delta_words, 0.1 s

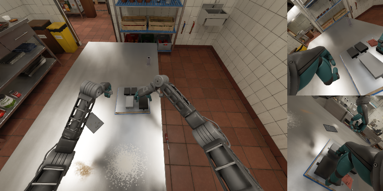R 0 623 367, 0 100 0, -100 0 -3, 91, tips 15 -7 124, 21 98 127, 4 101 126, -12 101 122. L -237 560 381, 0 100 0, 4 0 -100, 2, tips 18 -35 106, 18 -59 108, 6 -44 74, -10 -40 66. Base. Head 0 57. Camera 1480, 0 84 55, 100 0 0

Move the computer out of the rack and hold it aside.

R down 2 tipaway 0 open 1t500499500i500503499m500500500r500500500 L right 0 open 1t500500500i500500500m500500500r500500499 B500500500
